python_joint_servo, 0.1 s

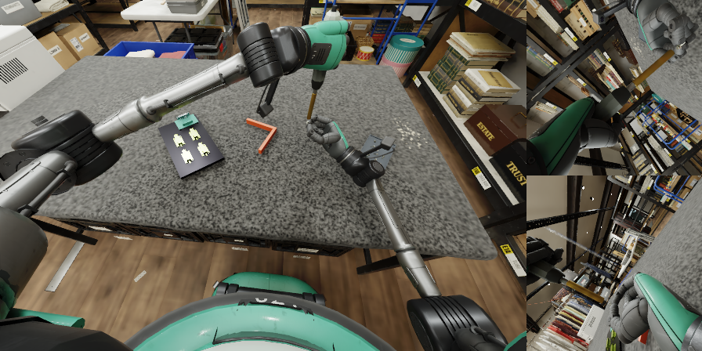R joints 17 17 -14 86 127 -40 -6, 552 -60 156, 2 97 25, 100 -3 3, 0, tips 18 41 106, 19 53 107, 7 45 63, -10 43 56, -22 41 51. L joints 75 28 -66 107 20 -41 -45, 613 -68 336, 100 -6 -7, 7 98 16, 0, tips 35 -64 103, 20 -39 66, 5 -38 66, -9 -33 63, -21 -31 61. Torso joints 230. Base. Camera 137 8 508, 55 7 -83, 10 -99 -2
right.servo_j([0.290, 0.298, -0.238, 1.506, 2.218, -0.698, -0.112])
right.gripper.move(0.000)
right.move_thumb(0.018, 0.041, 0.106)
right.move_index(0.019, 0.053, 0.107)
right.move_middle(0.007, 0.045, 0.063)
right.move_ring(-0.010, 0.043, 0.056)
right.move_little(-0.022, 0.041, 0.051)
left.servo_j([1.305, 0.494, -1.149, 1.875, 0.358, -0.713, -0.784])
left.gripper.move(0.000)
left.move_thumb(0.035, -0.064, 0.103)
left.move_index(0.020, -0.039, 0.066)
left.move_middle(0.005, -0.038, 0.066)
left.move_ring(-0.009, -0.033, 0.063)
left.move_little(-0.021, -0.031, 0.061)
torso.move(0.230)
base.move(0.000, 0.000, 0.000)

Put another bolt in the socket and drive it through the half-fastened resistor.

right.move_thumb(0.019, 0.044, 0.104)
right.move_index(0.019, 0.050, 0.105)
right.move_ring(-0.010, 0.043, 0.057)
right.move_little(-0.021, 0.041, 0.052)
left.servo_j([1.294, 0.496, -1.152, 1.871, 0.351, -0.703, -0.781])
left.move_thumb(0.034, -0.065, 0.102)
left.move_index(0.021, -0.047, 0.057)
left.move_middle(0.005, -0.045, 0.058)
left.move_ring(-0.010, -0.040, 0.052)
left.move_little(-0.022, -0.039, 0.048)
